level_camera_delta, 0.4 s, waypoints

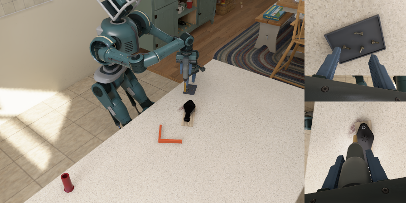R 161 923 1481, 0 100 1, 99 0 -13, 38. L 217 1140 1696, -6 100 -2, -77 -6 -64, 52. Base. Camera 1199, -2 61 79, 100 4 0

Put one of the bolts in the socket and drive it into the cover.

R500499500500500500490 L499498503501466502492 B500500500
